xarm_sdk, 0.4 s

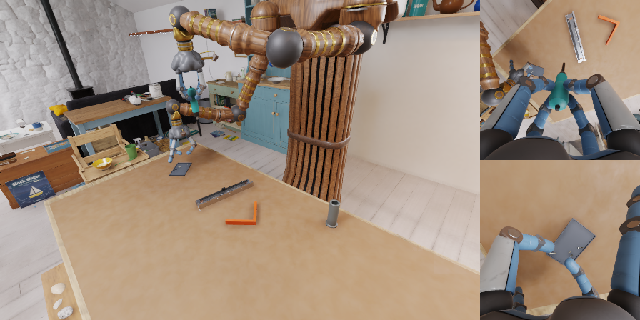R 560 -490 105, 6 16 -99, 49 -87 -11, 35, tips 0 -28 163, 146 0 157, 0 26 163, -146 0 158. L 606 -215 502, -4 -9 -100, -19 98 -8, 29, tips 0 23 177, 23 -4 179, -3 -26 179, -25 2 176. Base. Camera 1161 658 737, -59 -65 -49, -71 70 -7
right.set_servo_cartesian([559.8, -490.5, 105.2, -173.5, -7.4, 28.5])
right.set_gripper_position(151)
right.move_thumb(0.0, -28.0, 163.1)
right.move_index(146.2, 0.0, 157.4)
right.move_middle(0.4, 26.4, 163.3)
right.move_ring(-145.8, 0.0, 157.6)
left.set_servo_cartesian([606.5, -214.6, 501.9, -175.5, -3.4, -169.2])
left.set_gripper_position(125)
left.move_thumb(0.0, 22.6, 176.9)
left.move_index(23.3, -3.9, 178.5)
left.move_middle(-3.0, -25.8, 179.4)
left.move_ring(-24.5, 1.7, 175.9)
base.move(0.0, 0.0, 0.0)

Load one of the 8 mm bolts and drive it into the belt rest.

right.set_servo_cartesian([569.1, -531.8, 91.0, -183.5, -0.7, 27.2])
right.set_gripper_position(79)
right.move_thumb(0.0, -22.1, 163.1)
right.move_index(145.6, 0.0, 156.9)
right.move_middle(0.4, 14.0, 163.4)
right.move_ring(-145.9, 0.0, 157.5)
left.set_servo_cartesian([606.3, -214.5, 502.6, -175.4, -3.3, -169.1])
left.set_gripper_position(61)
left.move_thumb(-1.0, -7.1, 157.1)
left.move_index(-18.7, -1.7, 147.6)
left.move_middle(-2.4, 16.5, 151.2)
left.move_ring(18.5, 1.6, 142.9)
